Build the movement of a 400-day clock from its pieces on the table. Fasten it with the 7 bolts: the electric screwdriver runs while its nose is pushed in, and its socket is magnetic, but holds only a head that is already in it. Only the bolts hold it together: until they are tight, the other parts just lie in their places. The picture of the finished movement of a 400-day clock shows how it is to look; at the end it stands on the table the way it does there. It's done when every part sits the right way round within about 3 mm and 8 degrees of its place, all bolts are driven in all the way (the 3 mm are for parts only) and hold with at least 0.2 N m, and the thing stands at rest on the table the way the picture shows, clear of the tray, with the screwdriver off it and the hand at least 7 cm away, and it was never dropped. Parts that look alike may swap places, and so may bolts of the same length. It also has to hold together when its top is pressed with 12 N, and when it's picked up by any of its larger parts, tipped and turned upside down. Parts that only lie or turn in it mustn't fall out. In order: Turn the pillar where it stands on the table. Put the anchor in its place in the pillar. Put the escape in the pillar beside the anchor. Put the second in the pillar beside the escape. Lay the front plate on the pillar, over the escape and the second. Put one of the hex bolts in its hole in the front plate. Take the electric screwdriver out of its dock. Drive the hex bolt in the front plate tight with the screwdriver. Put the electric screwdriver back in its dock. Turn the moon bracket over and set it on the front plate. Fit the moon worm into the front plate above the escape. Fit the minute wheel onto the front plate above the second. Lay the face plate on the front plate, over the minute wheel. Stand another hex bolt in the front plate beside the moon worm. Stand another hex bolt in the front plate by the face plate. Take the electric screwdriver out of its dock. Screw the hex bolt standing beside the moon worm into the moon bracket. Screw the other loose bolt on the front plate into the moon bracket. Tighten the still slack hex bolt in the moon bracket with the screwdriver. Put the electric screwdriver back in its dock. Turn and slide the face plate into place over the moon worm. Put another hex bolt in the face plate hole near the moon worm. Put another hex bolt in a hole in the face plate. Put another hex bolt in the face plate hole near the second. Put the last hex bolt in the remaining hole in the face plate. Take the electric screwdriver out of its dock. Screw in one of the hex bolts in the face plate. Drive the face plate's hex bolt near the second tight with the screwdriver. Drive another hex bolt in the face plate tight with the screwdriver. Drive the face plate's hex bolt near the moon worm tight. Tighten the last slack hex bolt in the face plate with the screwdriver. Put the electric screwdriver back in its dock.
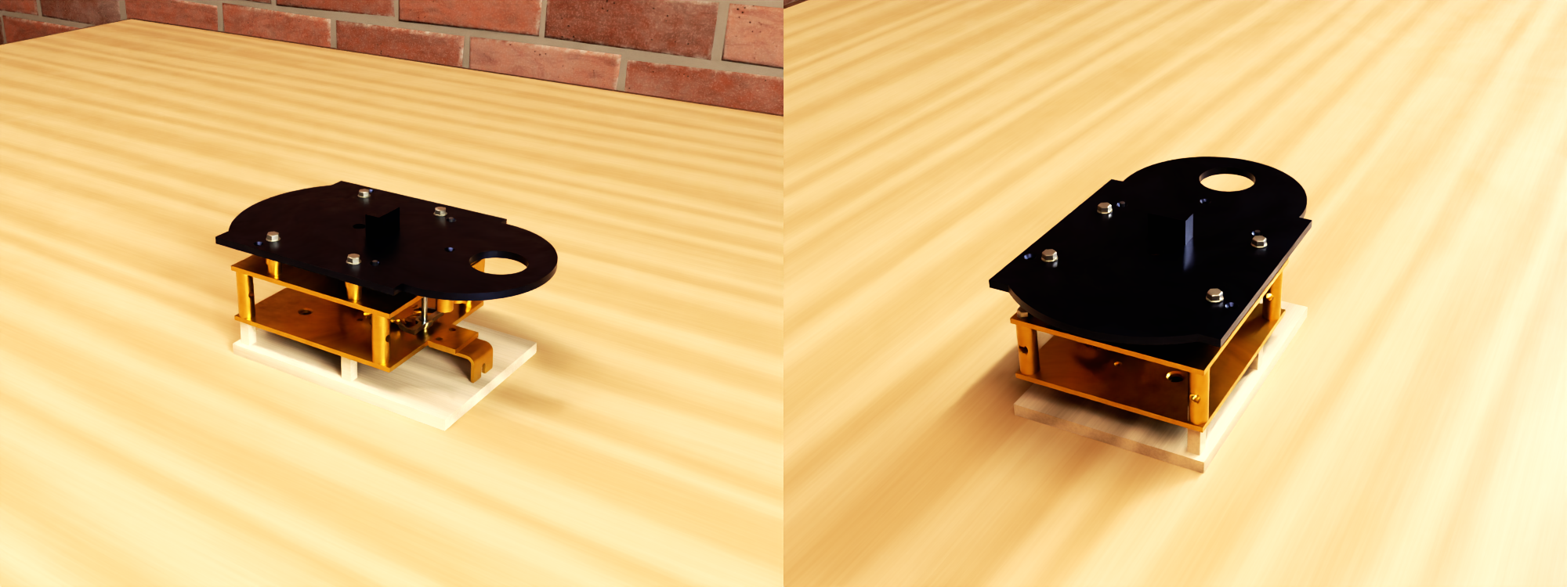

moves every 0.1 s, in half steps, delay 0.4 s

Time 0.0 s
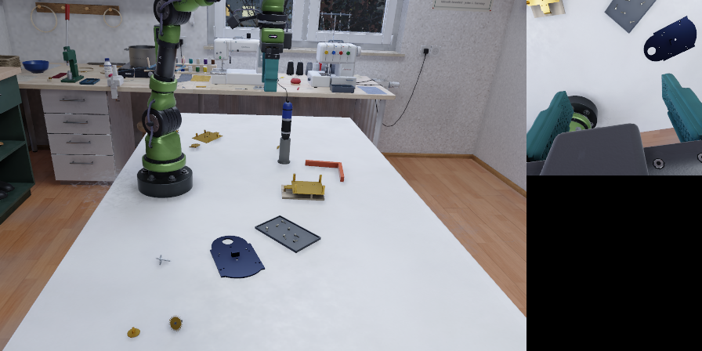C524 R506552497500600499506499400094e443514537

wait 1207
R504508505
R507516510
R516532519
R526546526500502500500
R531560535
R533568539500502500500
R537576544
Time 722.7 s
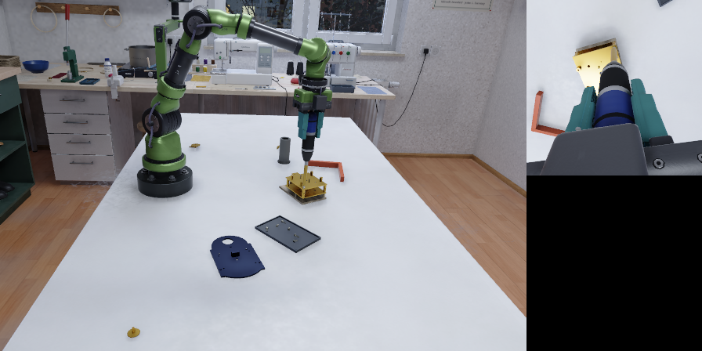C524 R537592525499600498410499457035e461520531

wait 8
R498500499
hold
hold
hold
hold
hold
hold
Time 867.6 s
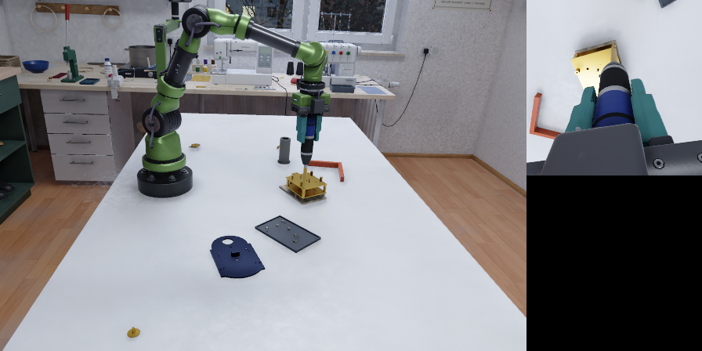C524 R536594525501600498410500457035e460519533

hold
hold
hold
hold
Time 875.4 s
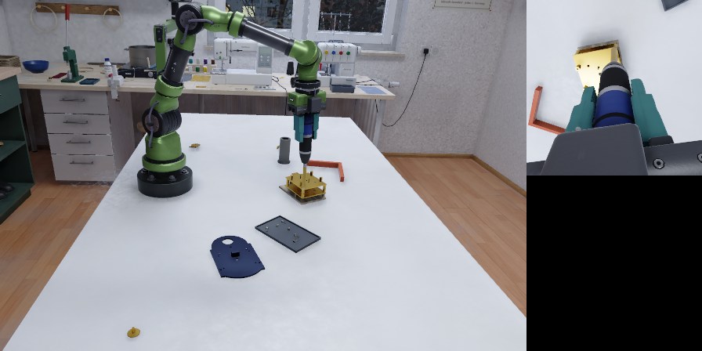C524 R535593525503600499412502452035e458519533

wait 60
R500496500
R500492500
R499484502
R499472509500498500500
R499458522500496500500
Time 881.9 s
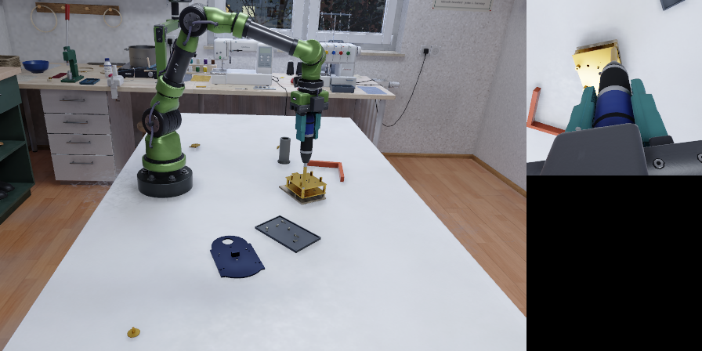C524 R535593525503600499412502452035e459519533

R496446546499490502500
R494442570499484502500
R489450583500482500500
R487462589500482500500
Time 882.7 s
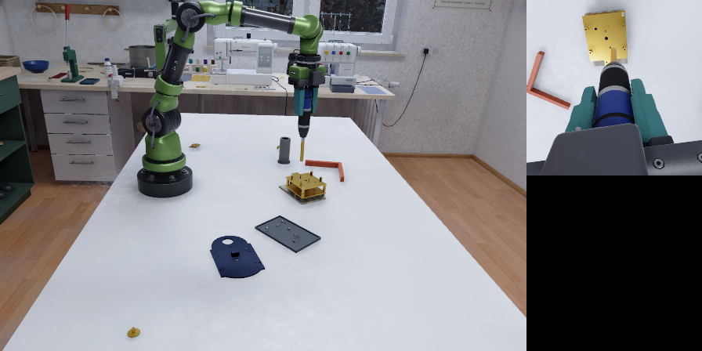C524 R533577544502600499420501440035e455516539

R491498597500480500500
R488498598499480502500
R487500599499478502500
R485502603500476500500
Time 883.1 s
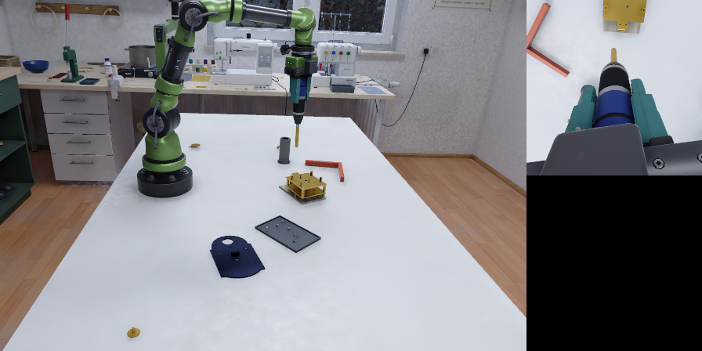C524 R531575566502600499431501428035e456517543

R486506598502478501500
R487512589502480501500
R490522579500484500500
R493534564500488500500
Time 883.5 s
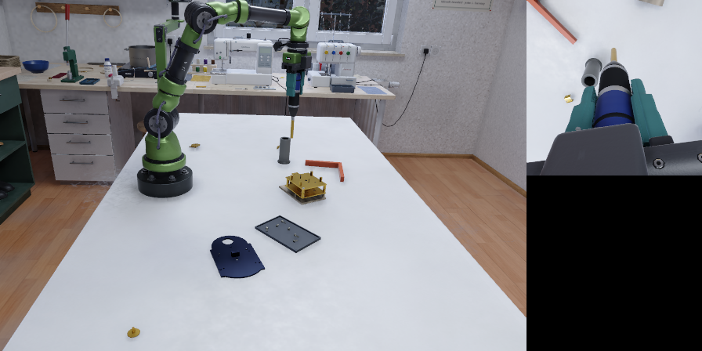C524 R528576588501600499443499418035e461519549

R499548536502492501500e523514506
R503560510
R501566498
R498564499
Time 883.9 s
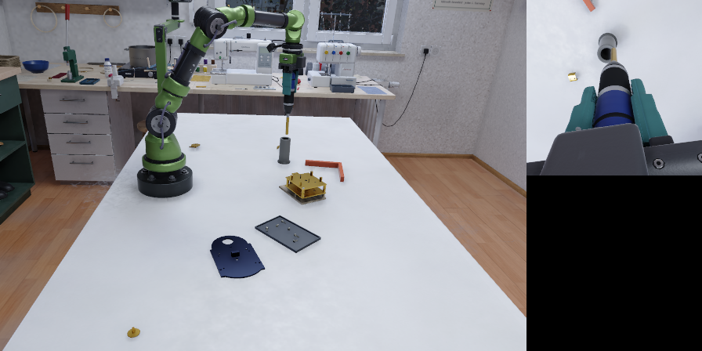C524 R526581605501600499454499411035e467522555

R500562497
R500554497
R498538499
R498522499
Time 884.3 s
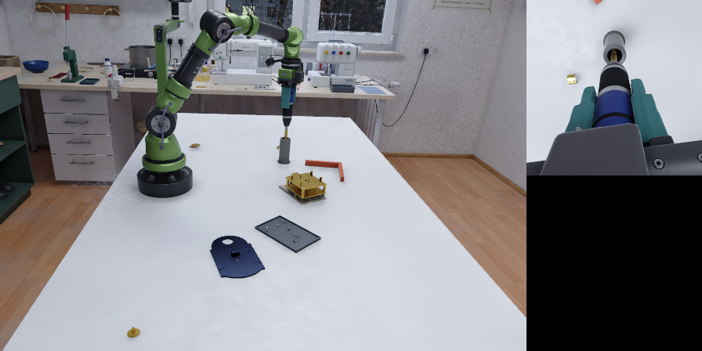C524 R526595607500600499456500410035e470524554

R500512500
R500506500
hold
hold
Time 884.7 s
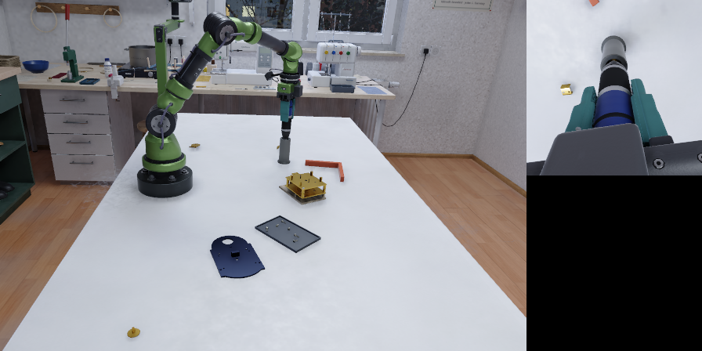C524 R526604606500600499455500411035e472525554

hold
hold
hold
hold
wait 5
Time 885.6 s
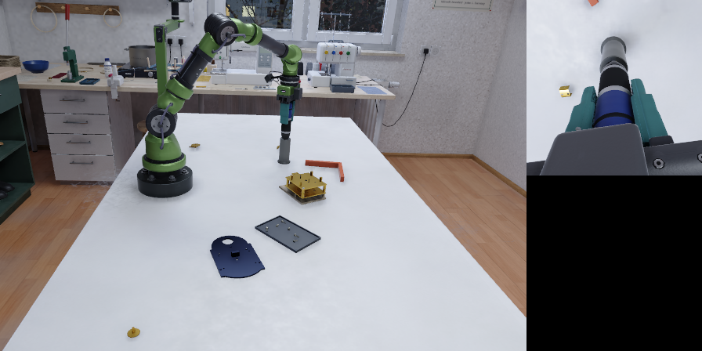C524 R526605606500600499455499411035e472526555

hold
hold
R500500500500500500523
hold
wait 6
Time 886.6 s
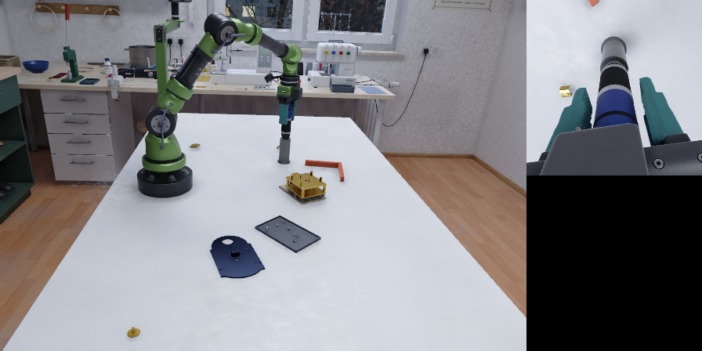C524 R526605606500600499455500411058e472525555

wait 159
R500494500
R500486500
R500472500
R500456500
R502438501
R502424501498500499496
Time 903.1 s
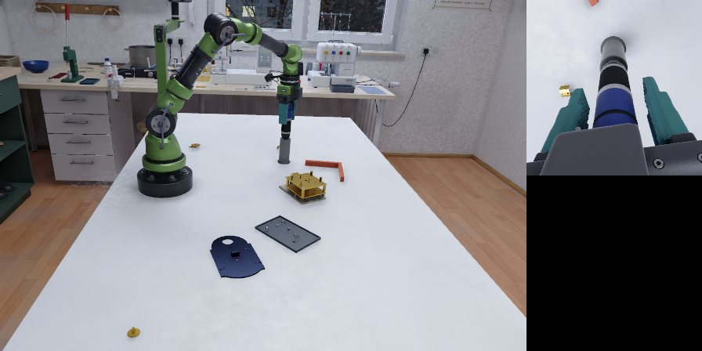C524 R526604606500600499455500411058e472525555

R502416501
R502412501500500500488
R503410500
R502412501500500500495
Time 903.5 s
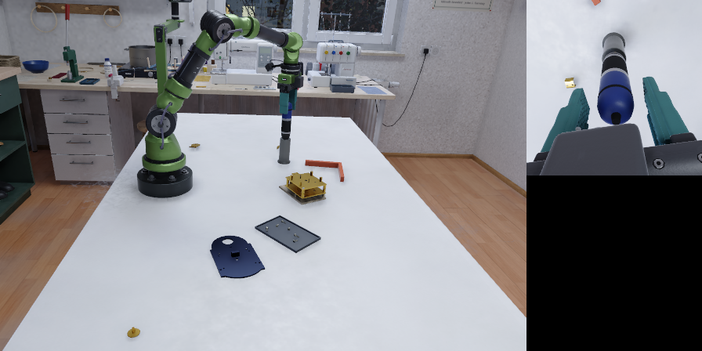C524 R526591606501600499455499411058e469523555

R500422503
R500438500
R500458497
R498474499
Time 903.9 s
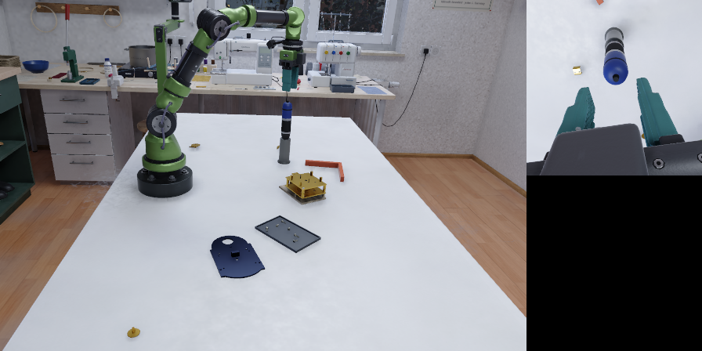C524 R526571607501600499455500411041e467523557

R498488499
R500498500500500500503
R500500500500500500503
R500500500500500500503
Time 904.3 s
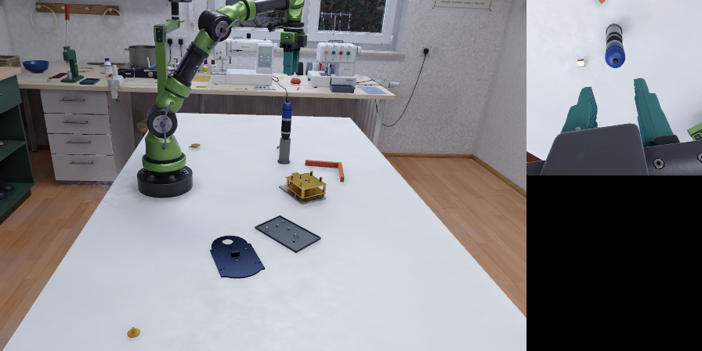C524 R526562606501600499455500411041e468523559

R500500500500500500503
R500500500500500500503
R500500500500500500495
hold
hold
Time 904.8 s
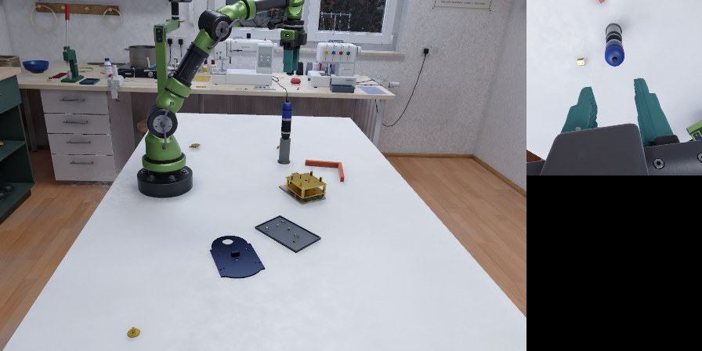C524 R526561606501600499455500411044e468524559

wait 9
R502502501500502500500
R502508504501504498500e505502494
R503514507504506498500
R503518510505510496500
R503522517508512496500
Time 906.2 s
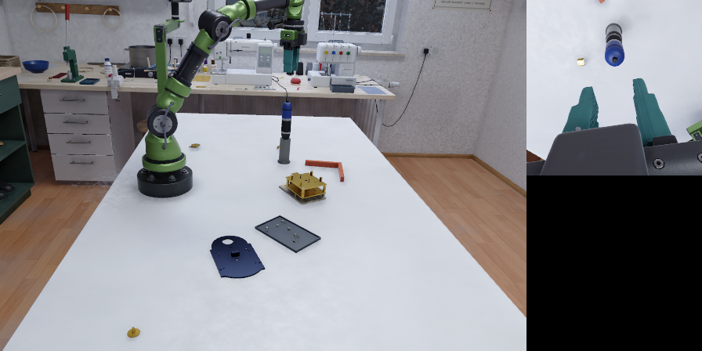C524 R526561606501600499455500411039e468524559

R504528522511516495500
R502532528515522496500
R499534536520526497500
R496536539524530498500
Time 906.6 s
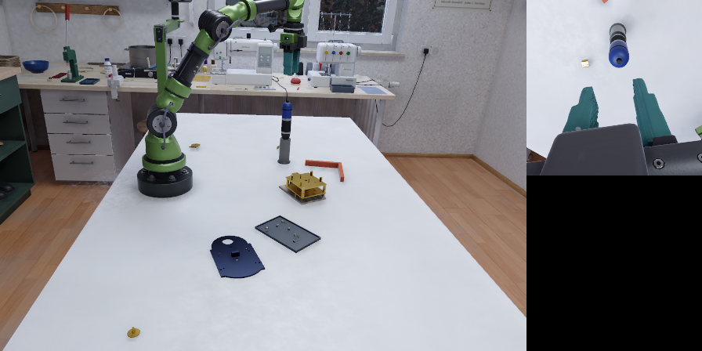C524 R527564608503600502450503413039e468523557

R493538544527534500500e486490482
R489538546529540501500
R488536548532544503500e485490484
R485534548536548509500
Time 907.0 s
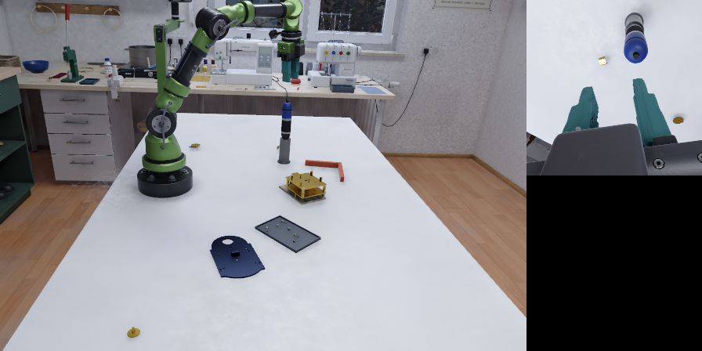C524 R527571615507599513436515424039e465521555

R486530544536550511500
R486526539537552514500e485492487
R488524533535554516500
R491522526534552517500e487494488
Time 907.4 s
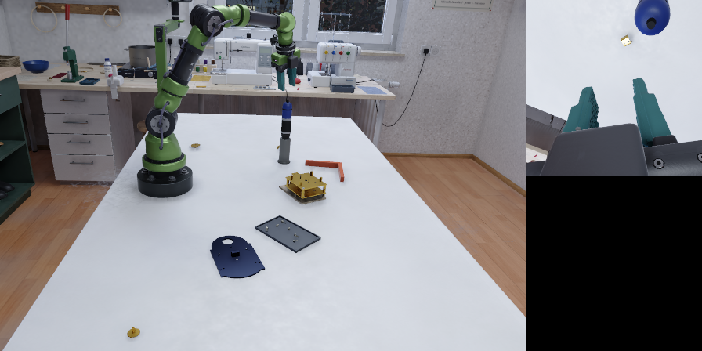C524 R524580625512594533416527452039e462519551

R494520518533550516500
R496516512528548516500e487494491
R497514508525542516500
R499512502522536514500
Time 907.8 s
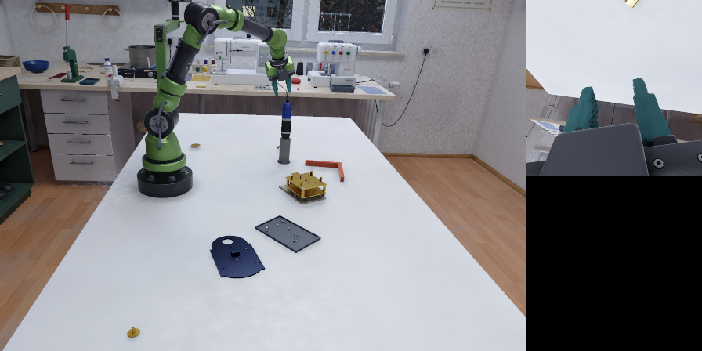C524 R521585634519584551403524496039e458518549

R501512498519532511500
R501508498514524508500
R500506497508516506500
R500504497505508504500
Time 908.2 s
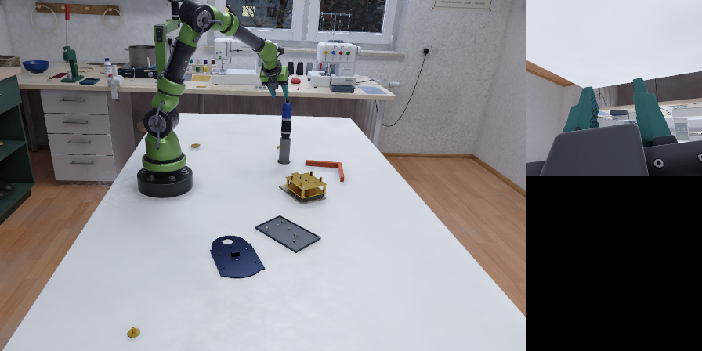C524 R521589636528575560406509532039e456517548

hold
R500500500
hold
hold
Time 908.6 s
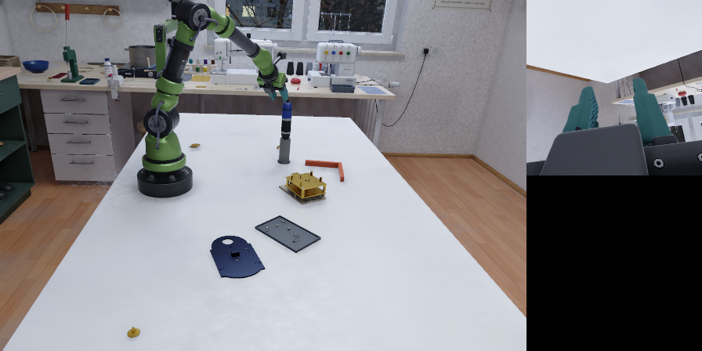C524 R521591635534571562412500548039e454516548

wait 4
R500504500
R500514500
R501534498
R502558497
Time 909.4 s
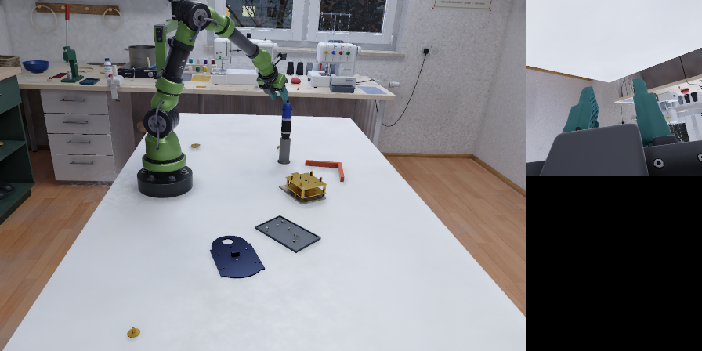C524 R521591635534571562412500548039e454516548

R502578497
R500596500
R497604500
R498604499
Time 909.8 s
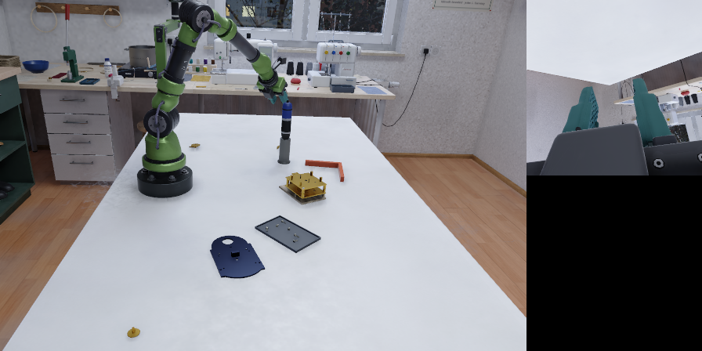C524 R521598635534571562412500548039e459518548

R501596498e565548515
R500586500
R499570502
R500546500
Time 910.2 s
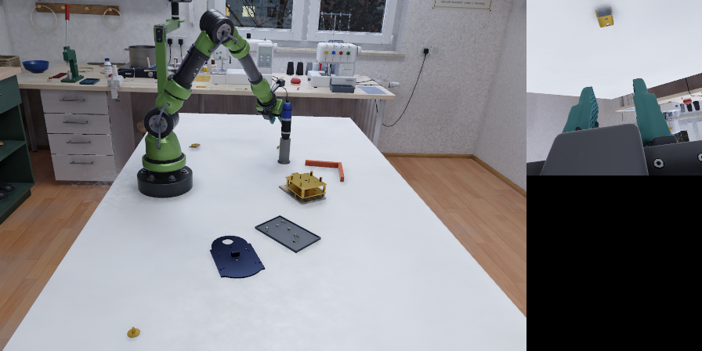C524 R521620635534571562412500548039e474526549

R500524500
hold
hold
R500500500
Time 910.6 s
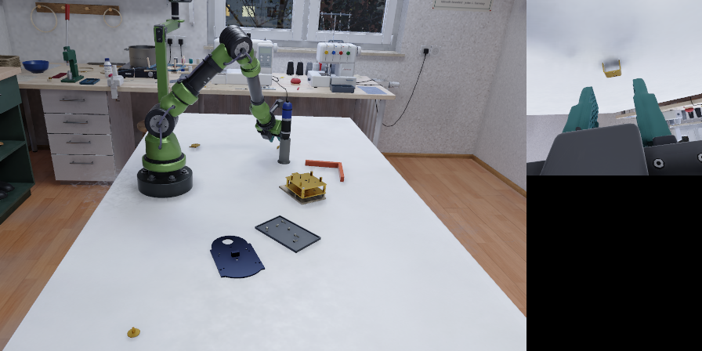C524 R521635635534571562412500548039e484535552

hold
hold
hold
hold
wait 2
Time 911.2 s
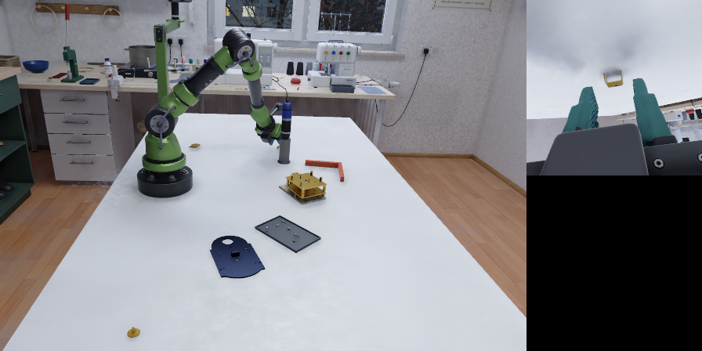C524 R521636635534571562412500548039e485536553

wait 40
R503502502500500500497
R507506510502502501500
R508512516
R508514516
R509514514501502498497
R509514511
R506510509500500500497
hold
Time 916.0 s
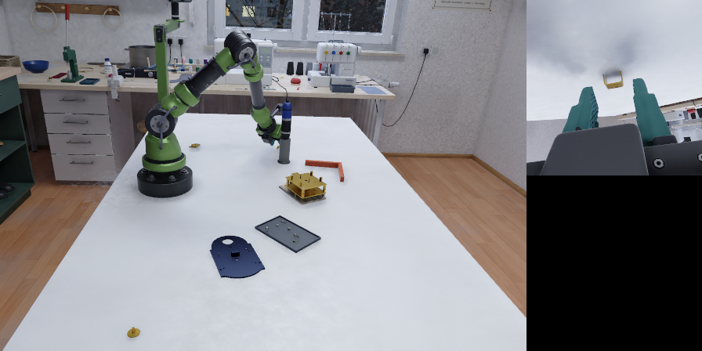C524 R522638638534571562413499549036e487538555

hold
R500500500500500500497
hold
R500500500500500500497
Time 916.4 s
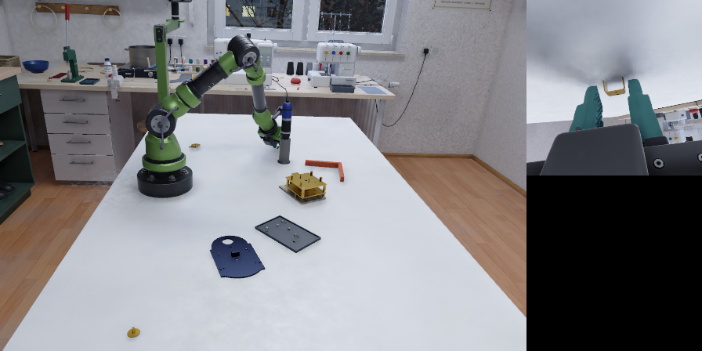C524 R524640640534570562413499549029e489540557

hold
R500500500500500500497
hold
R501500498500500500497
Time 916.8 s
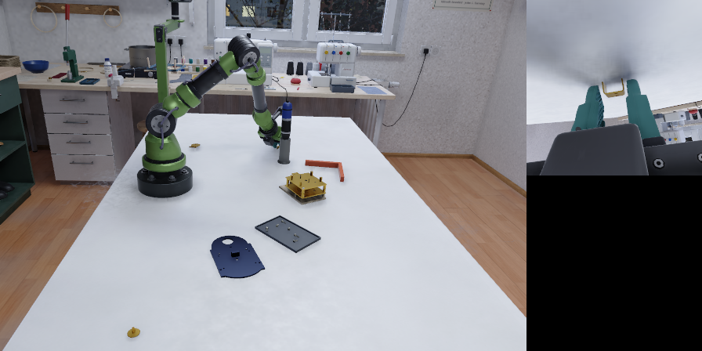C524 R524640640534570562413499549026e489540557

hold
R500500500500500500497
hold
hold
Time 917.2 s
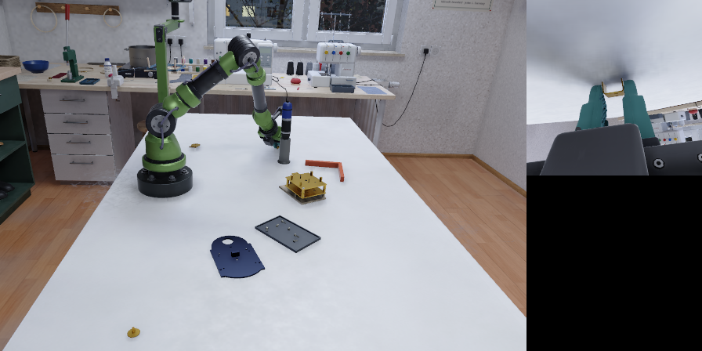C524 R524640640534570562413499549020e489540557

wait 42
R500496500
R500488500
R500474500
R500460500
R500436500
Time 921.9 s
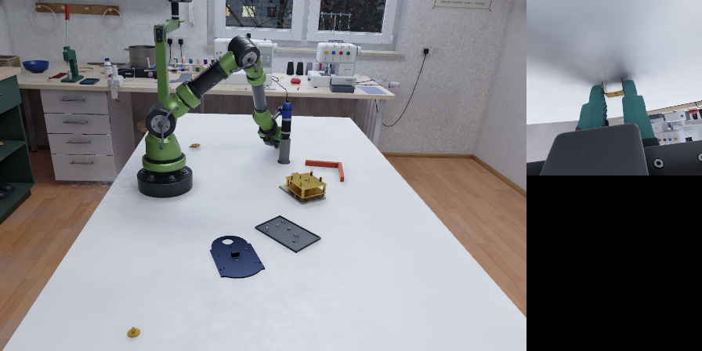C524 R524640640534570562413499549020e488540557

R500414500
R500400500
R502396501
R502398501
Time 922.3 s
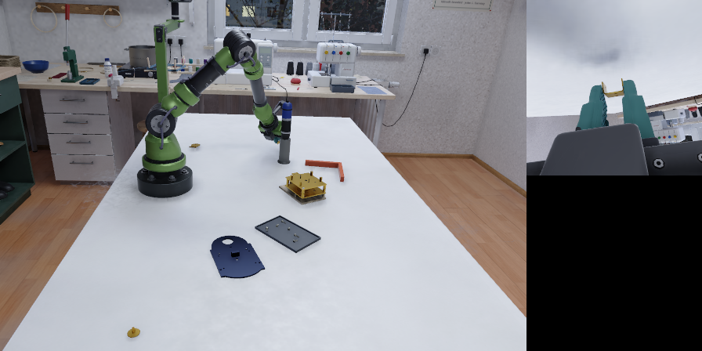C524 R524631640534570562413499549020e483534555

R502402501
R502410501
R499420502
R499442502
